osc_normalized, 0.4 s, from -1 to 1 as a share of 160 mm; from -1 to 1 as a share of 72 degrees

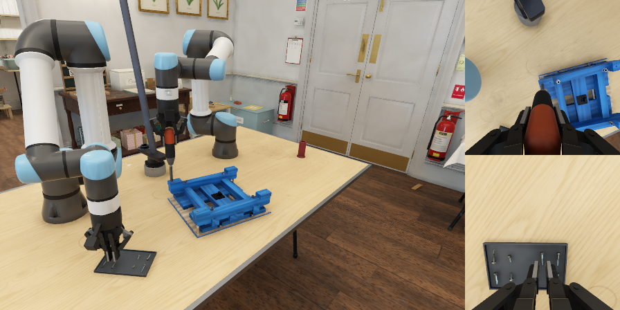R 436 -425 49, 0 1 -100, -78 -63 0, 10. L 263 -95 265, -1 1 -100, 50 87 0, 36. Camera 1106 -685 624, -62 69 -38, 73 68 4

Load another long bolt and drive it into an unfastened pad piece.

[0.000, 0.000, 0.000, 0.000, 0.000, 0.000, 0.77, 0.000, 0.000, 0.000, 0.000, 0.000, 0.000, 0.98]
